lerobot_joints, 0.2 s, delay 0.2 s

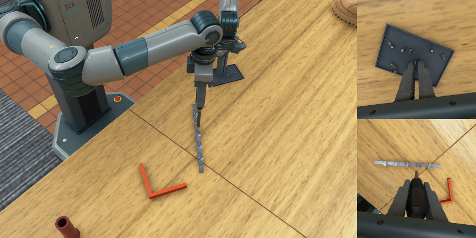R joints 103 11 -86 71 -81 100 22, 682 -18 264, 1 -1 -100, 62 -78 1, 29. L joints 91 60 -107 114 -96 76 54, 528 349 15, -1 0 -100, -1 -100 0, 8. Torso joints 612. Base. Camera 1058 -569 1020, -39 47 -79, 76 65 0
{"right_j1.pos": 102.6, "right_j2.pos": 11.3, "right_j3.pos": -86.2, "right_j4.pos": 70.9, "right_j5.pos": -81.0, "right_j6.pos": 99.7, "right_j7.pos": 22.3, "right_grip.pos": 23, "left_j1.pos": 91.4, "left_j2.pos": 60.0, "left_j3.pos": -106.8, "left_j4.pos": 114.2, "left_j5.pos": -95.6, "left_j6.pos": 75.9, "left_j7.pos": 54.2, "left_grip.pos": 6, "t1.pos": 612.3, "forward.pos": 0.0, "left.pos": 0.0, "turn_left.pos": 0.0}

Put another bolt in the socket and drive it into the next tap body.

{"right_j1.pos": 102.6, "right_j2.pos": 11.3, "right_j3.pos": -86.2, "right_j4.pos": 70.9, "right_j5.pos": -81.0, "right_j6.pos": 99.7, "right_j7.pos": 22.3, "right_grip.pos": 15, "left_j1.pos": 91.4, "left_j2.pos": 60.0, "left_j3.pos": -106.8, "left_j4.pos": 114.0, "left_j5.pos": -95.5, "left_j6.pos": 75.9, "left_j7.pos": 54.0, "left_grip.pos": 0, "t1.pos": 612.3, "forward.pos": 0.0, "left.pos": 0.0, "turn_left.pos": 0.0}
